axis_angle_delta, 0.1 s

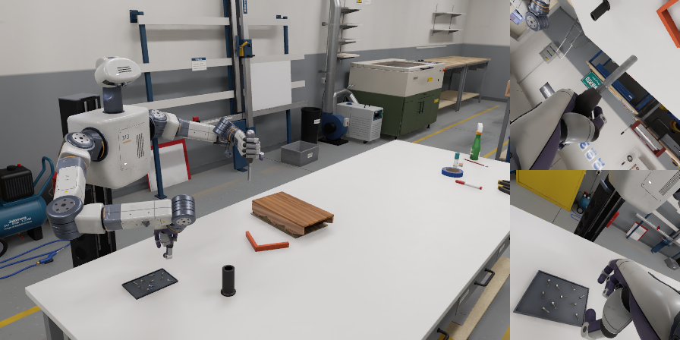R 446 -294 102, -8 -3 -100, -80 60 5, 30, tips 16 16 107, 16 79 108, 6 44 74, -10 40 66, -21 39 60. L 620 146 341, 98 18 -8, -17 96 21, 0, tips 35 -64 103, 20 -38 68, 6 -36 69, -9 -30 68, -21 -28 66. Base. Camera 1168 -1323 815, -35 88 -33, 92 38 3

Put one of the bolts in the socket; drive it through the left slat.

right position: -0.4 0.3 -2.2; rotation: -0.01 0.03 1.00 13.0; gripper: 3.0; thumb: 0.0 0.0 0.0; index: 0.0 0.0 0.0; middle: 0.0 0.0 -0.1; ring: 0.0 0.0 -0.1; little: 0.0 0.0 0.0
left position: 0.0 0.0 0.1; rotation: -0.25 0.96 -0.14 0.3; thumb: -0.1 -0.2 -0.1; index: 0.0 -0.6 -1.1; middle: 0.0 -0.7 -1.1; ring: -0.1 -0.9 -1.9; little: -0.2 -1.2 -1.8
base: 0.0 0.0 0.0
